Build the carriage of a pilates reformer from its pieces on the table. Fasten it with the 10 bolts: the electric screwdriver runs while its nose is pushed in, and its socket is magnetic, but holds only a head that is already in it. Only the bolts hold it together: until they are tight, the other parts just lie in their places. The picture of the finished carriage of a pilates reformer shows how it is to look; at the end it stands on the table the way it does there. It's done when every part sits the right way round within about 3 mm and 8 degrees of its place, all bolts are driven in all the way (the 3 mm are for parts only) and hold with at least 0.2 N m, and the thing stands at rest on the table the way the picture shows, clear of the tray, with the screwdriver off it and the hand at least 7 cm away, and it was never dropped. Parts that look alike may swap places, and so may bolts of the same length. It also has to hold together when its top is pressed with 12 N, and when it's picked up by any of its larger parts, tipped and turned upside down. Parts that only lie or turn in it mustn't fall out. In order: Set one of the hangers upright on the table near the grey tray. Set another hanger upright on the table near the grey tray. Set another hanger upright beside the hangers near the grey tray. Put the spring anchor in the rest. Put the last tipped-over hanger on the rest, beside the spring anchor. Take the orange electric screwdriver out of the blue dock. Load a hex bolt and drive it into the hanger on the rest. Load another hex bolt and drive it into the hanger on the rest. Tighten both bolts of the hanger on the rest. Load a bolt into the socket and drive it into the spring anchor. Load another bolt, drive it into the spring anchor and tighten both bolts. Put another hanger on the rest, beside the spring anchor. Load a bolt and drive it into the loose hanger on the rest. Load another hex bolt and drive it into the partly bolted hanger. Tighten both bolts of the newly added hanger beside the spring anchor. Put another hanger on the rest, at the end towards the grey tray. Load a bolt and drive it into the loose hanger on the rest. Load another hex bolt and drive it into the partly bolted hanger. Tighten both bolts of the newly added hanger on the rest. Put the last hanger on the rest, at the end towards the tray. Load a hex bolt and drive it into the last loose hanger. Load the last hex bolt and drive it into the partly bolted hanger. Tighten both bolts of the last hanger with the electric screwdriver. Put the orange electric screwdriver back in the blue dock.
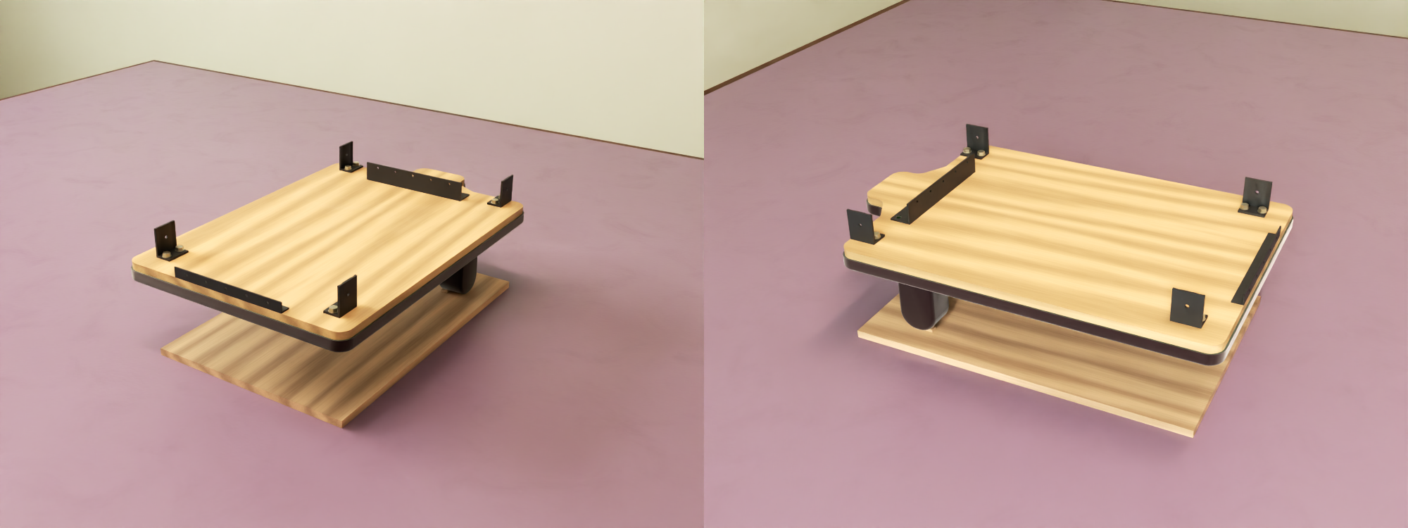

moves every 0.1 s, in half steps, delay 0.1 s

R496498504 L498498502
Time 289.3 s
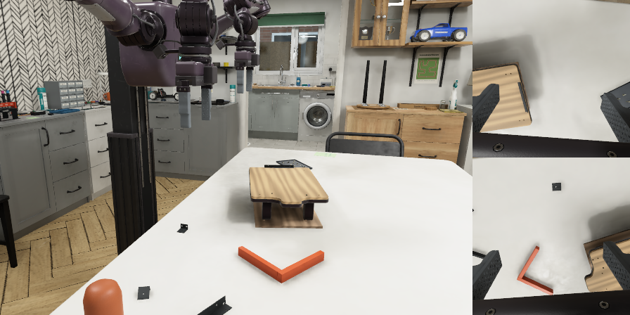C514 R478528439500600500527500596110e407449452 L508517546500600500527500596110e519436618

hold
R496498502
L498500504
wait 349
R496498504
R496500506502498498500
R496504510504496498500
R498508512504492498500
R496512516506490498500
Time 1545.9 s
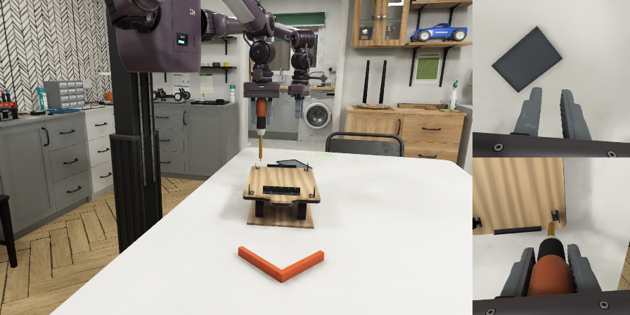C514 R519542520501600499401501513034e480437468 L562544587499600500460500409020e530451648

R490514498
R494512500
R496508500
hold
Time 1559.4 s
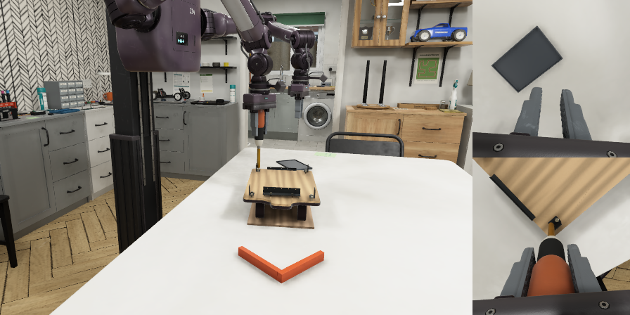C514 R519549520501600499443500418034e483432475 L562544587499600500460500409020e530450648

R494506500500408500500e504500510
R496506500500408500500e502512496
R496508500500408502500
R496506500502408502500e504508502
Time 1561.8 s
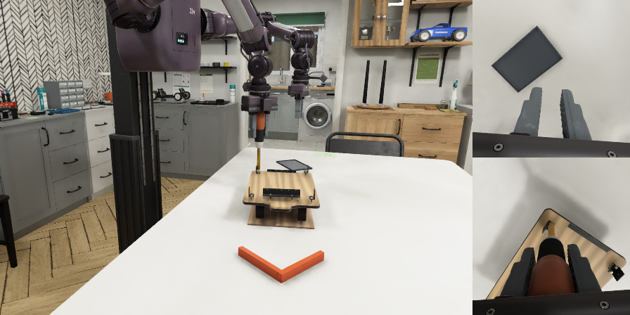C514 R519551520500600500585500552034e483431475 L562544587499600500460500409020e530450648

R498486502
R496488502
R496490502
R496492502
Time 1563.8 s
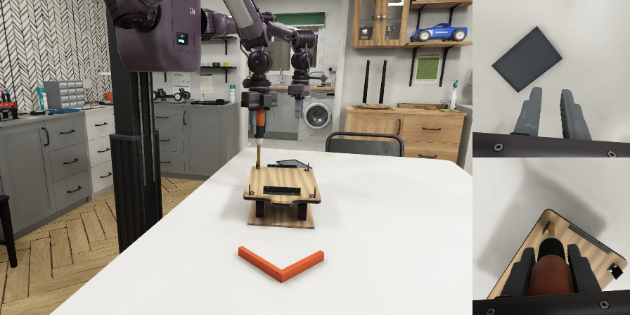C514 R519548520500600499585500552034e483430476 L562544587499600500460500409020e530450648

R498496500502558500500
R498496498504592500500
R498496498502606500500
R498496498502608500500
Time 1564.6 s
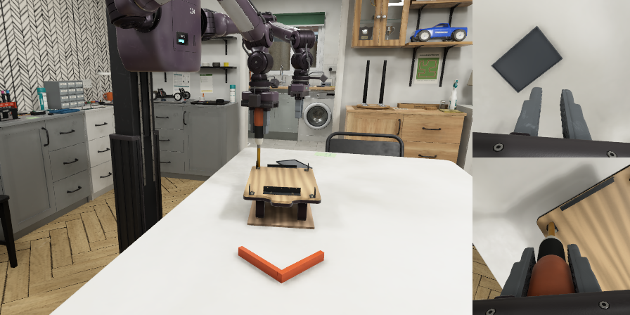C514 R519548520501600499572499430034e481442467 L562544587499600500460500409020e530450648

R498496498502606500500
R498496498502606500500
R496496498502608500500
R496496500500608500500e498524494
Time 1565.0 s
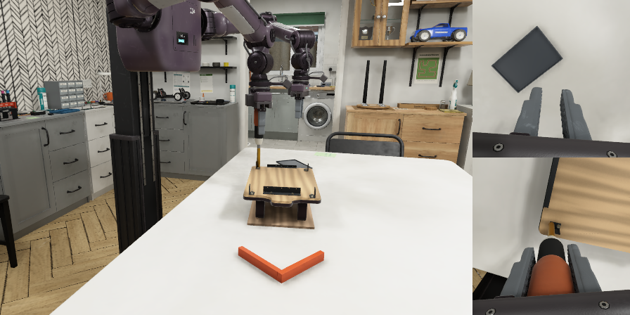C514 R519548520501600499508499400034e481447465 L562544587499600500460500409020e530450648

R496496500500608500500e502508500
R496496500500606500500e502500502 Le504500494
R496498500502606500500e502496504
R494498498502608500500e502500502
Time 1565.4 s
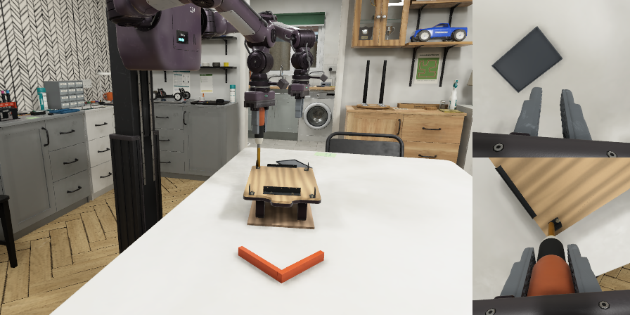C514 R519548520501600499426500433034e481449464 L562545587499600500460500409020e530451648

R496496500500608500500e502504502 Le502500496
R496496500500606502500e502500504
R496496500502606500500e500500502
R496496500500608500500e500494502
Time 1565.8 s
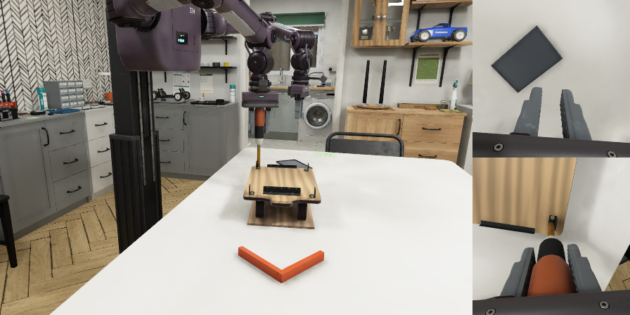C514 R519548520500600499400500508034e481450464 L562545587499600500460500409020e530451649

R496496500502608500500e500504500 Le504498494
R496496500502608500500e500500500
R496496500502608500500e500502500
R494496502500608500500e500504502
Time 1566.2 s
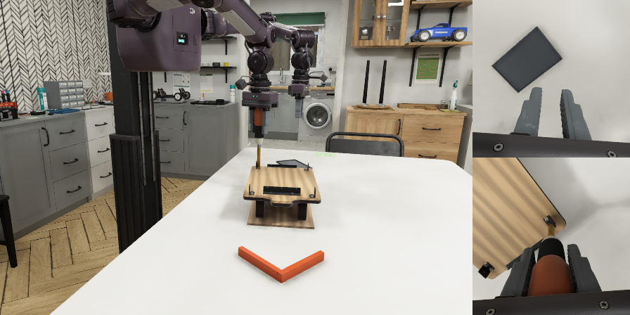C514 R519548520499600499438500579034e481450464 L562544587499600500460500409020e530451648

R496496502500606500500e502502502 Le502498494
R496496500500590500500
R496496498502548500500
R496502498502514500500
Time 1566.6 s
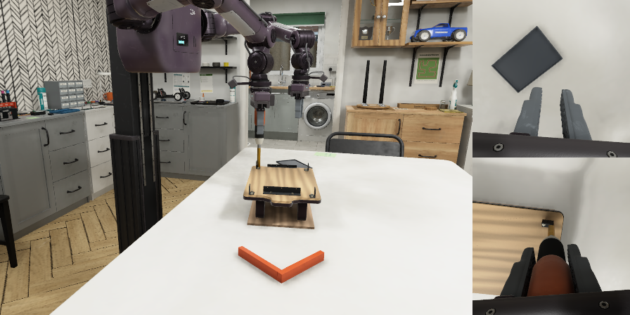C514 R519548520500600499500501600034e481450464 L562544587499600500460500409020e530450648

R496514500
R496518500
R496502500e504498504
R496490500 Le504502496
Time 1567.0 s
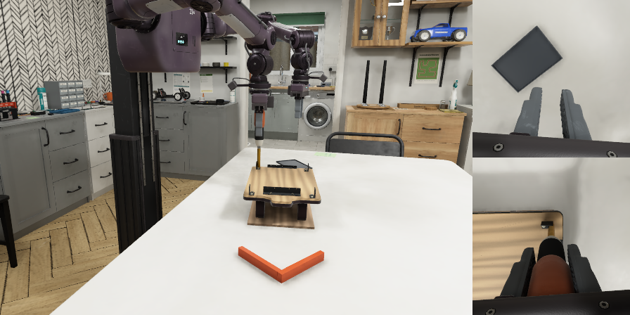C514 R519549520500600499507501600034e481451464 L562544587499600500460500409020e530449648

R496492500
R496490500
R496490500
R496490500500494500500
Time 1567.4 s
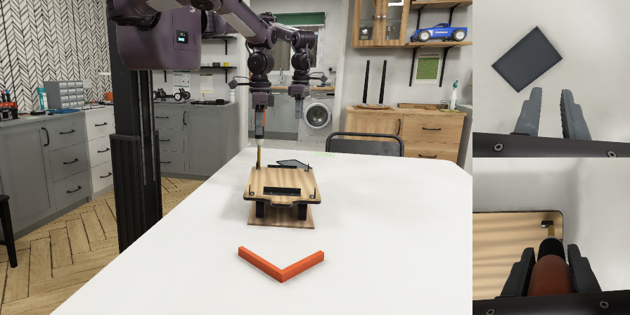C514 R519548520500600499506501600034e480451464 L562545587499600500460500409020e530451648

R496490500500482500500
R498492498500482500500
R498494498500504502500
R498494498500520502500
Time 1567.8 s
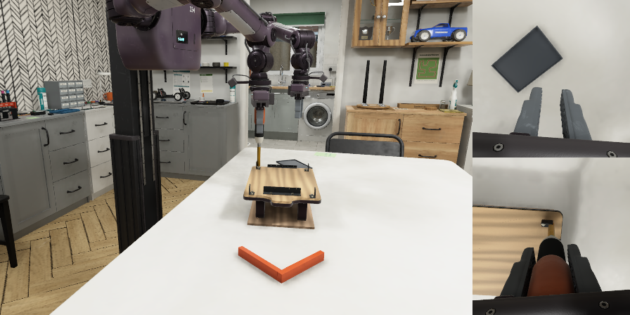C514 R519547520499600499498501600034e481450464 L562544587499600500460500409020e530450648

R496492500500514500500
R494492498
hold
R496496498
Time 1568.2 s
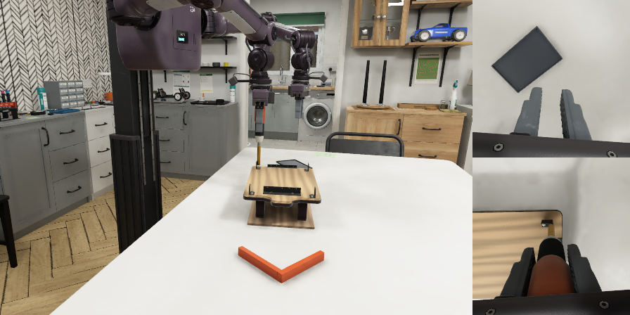C514 R519546520499600499506501600034e480450463 L562544587499600500460500409020e530450648

hold
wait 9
R496494500
R496488500
R496484500500470500500e502480504
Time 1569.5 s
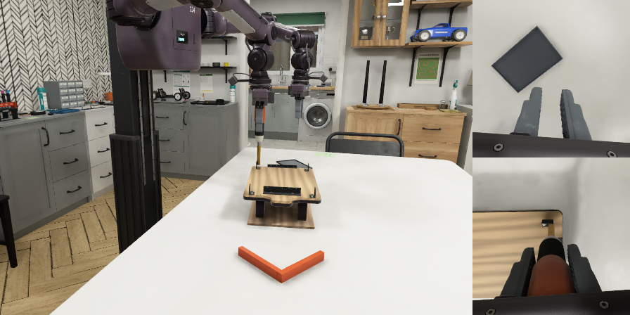C514 R519545520499600499506501600034e480450463 L562544587499600500460500409020e530450648

R496482498502430500500e502452512
R498480500502408500500
R500478500500402500500e502460516
R506478502500402500500
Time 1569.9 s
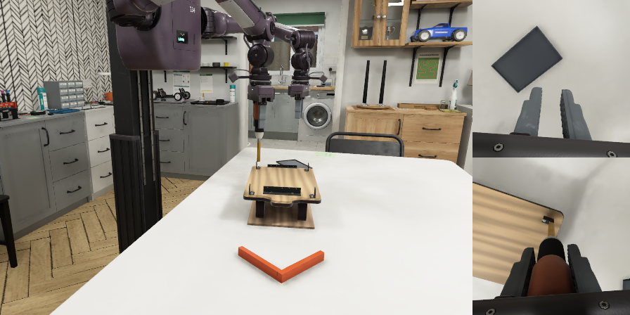C514 R519542520499600500455500589034e480440466 L562544587499600500460500409020e530451648

R514482502500402500500
R516486504500402500500
R514490504500404498500
R508492504500432498500
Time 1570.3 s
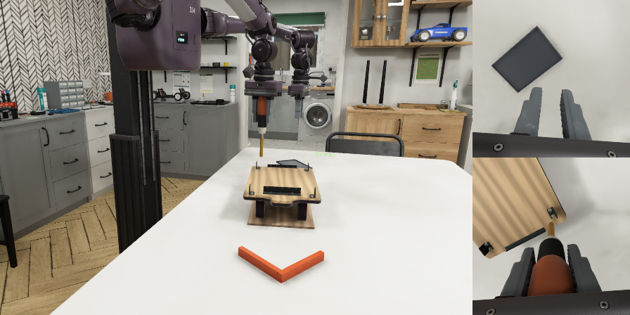C514 R522539521499600499406499534034e481435470 L562544587499600500460500409020e530451648

R502496498500472498500
hold
R496498498500500500500
R496496500
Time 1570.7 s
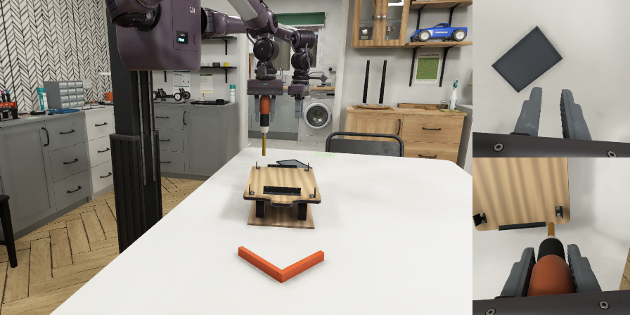C514 R523539521500600499401500513034e481434470 L562544587499600500460500409020e530451648

hold
hold
hold
hold
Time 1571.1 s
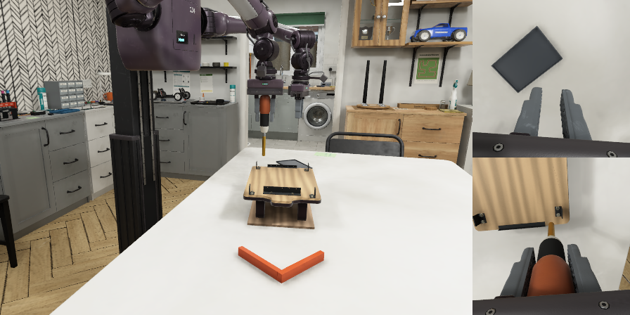C514 R523539521500600499401500513034e482434471 L562544587499600500460500409020e530451648

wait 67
R494500496
R490502492
R486506486
R482508478
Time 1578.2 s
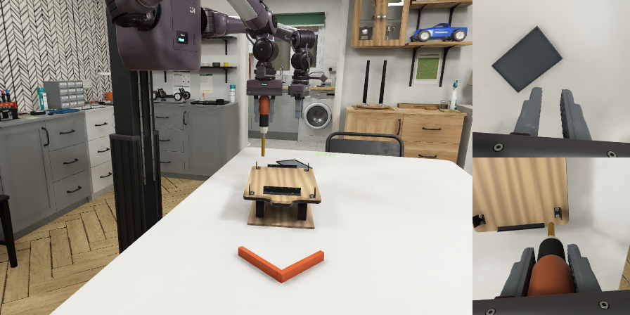C514 R522539521500600499401500514034e481434470 L562544587499600500460500409020e530451648

R482512478
R486514486
R490514492
R494514498
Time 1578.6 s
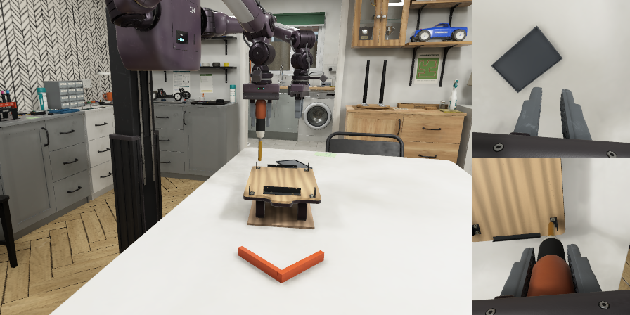C514 R519543517500600499401500514034e480436466 L562544587499600500460500409020e530451648

R496514500
R496512500
R496508498
R496504498
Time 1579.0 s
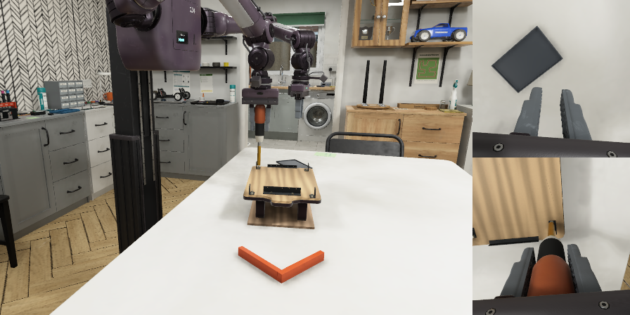C514 R519546517500600499401500514034e480438466 L562544587499600500460500409020e530451648

hold
hold
hold
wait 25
R498500498
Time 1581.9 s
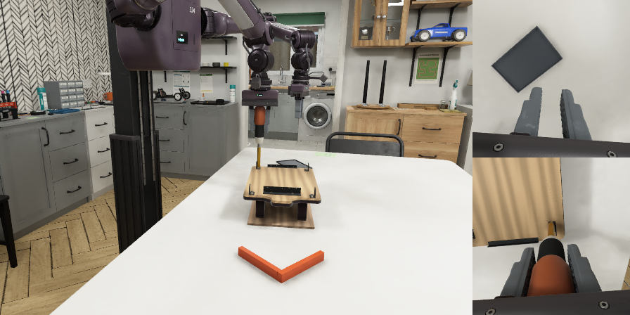C514 R519547516500600499401500513034e480438466 L562544587499600500460500409020e530451648

R498504498
R496512498
R496516498
R496512500
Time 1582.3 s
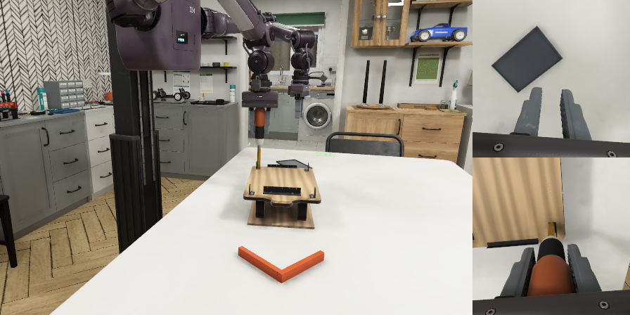C514 R519548516500600499401500513034e481439467 L562544587499600500460500409020e530451648

R498504500
R498502500
R498498498
R496498498
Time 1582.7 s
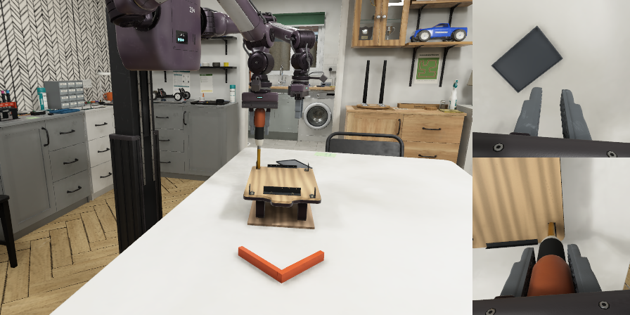C514 R519548516499600499401500513034e481439467 L562545587499600500460500409020e530451648

R496498498
R496498498
hold
hold
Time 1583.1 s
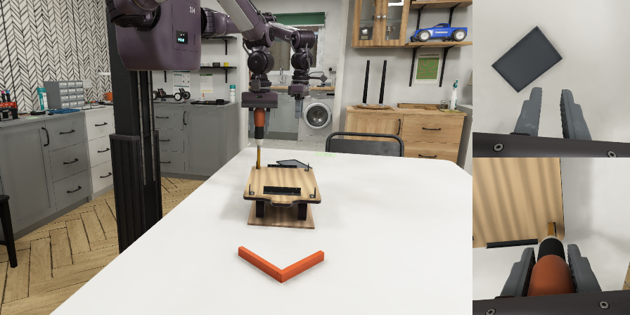C514 R519548516500600499401500513034e480439466 L562544587499600500460500409020e530451648

hold
hold
hold
hold
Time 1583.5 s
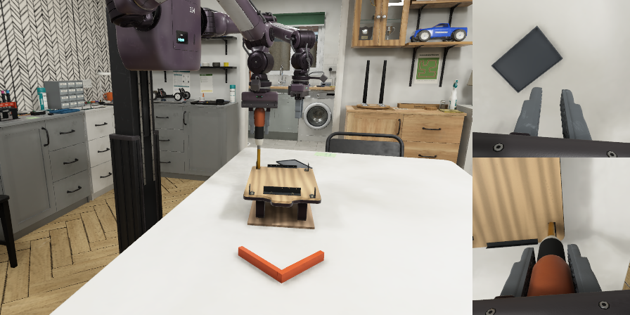C514 R519548516500600499401500513034e480439466 L562544587499600500460500409020e530451648

hold
hold
hold
hold
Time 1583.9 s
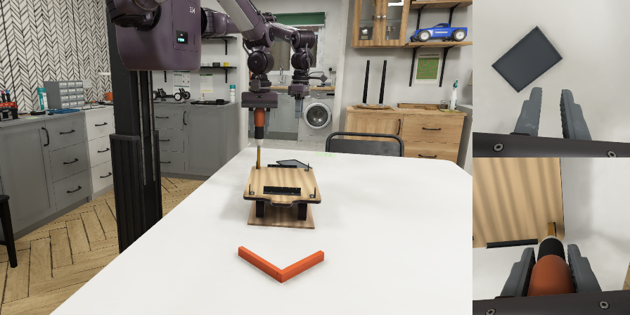C514 R519548516500600499401500513034e480439466 L562544587499600500460500409020e530451648

R498500500
R498512498
R496520498e508510508
R496508498
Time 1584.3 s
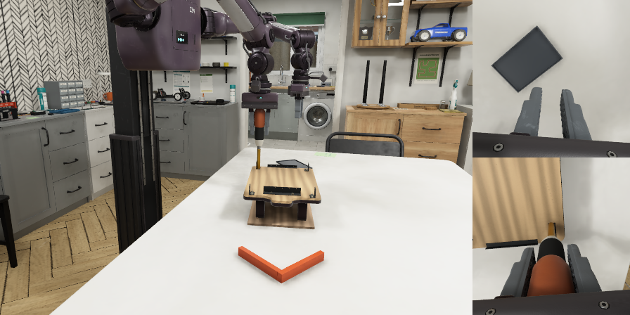C514 R519549516500600499401500513034e481440467 L562544587499600500460500409020e530450648

R496494498
R496492500
R496494500
R496494500
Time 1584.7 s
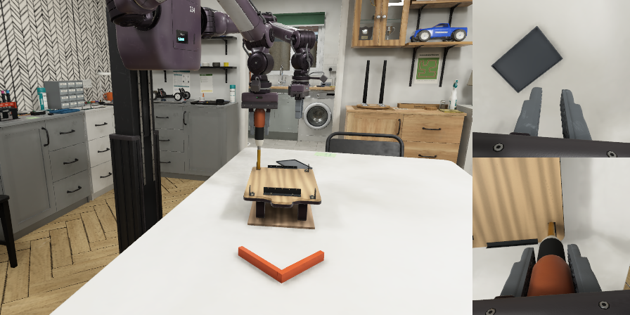C514 R519548516500600499401500514034e481439467 L562545587499600500460500409020e530450648

R496498500
R496510500
R496518498
R498508498
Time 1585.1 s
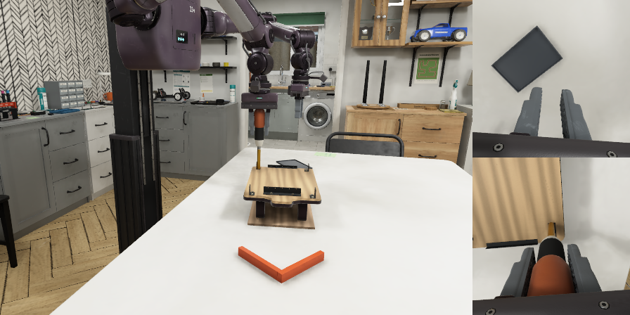C514 R519550516500600499401501513034e481440467 L562544587499600500460500409020e530450648

R498492500
R498490500
R498492500
hold
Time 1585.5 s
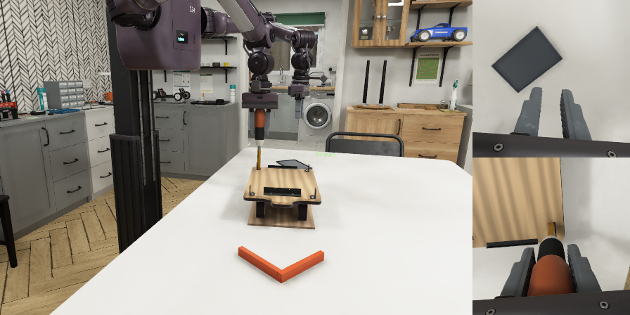C514 R519548516500600499401500513034e481439467 L562545587499600500460500409020e530450648

R496496500
R496508500
R494516500
R496506500
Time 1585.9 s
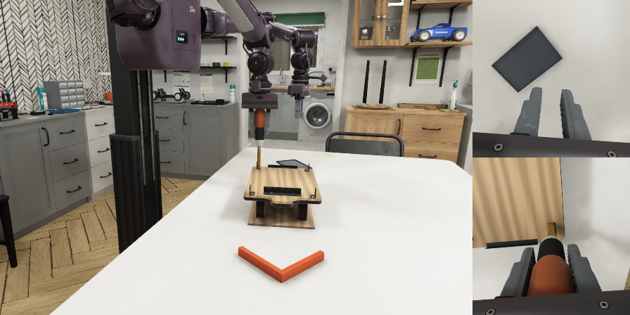C514 R519549516500600498401501514034e481440467 L562544587499600500460500409020e530450648

R496492500
R496492500
R496492500
hold
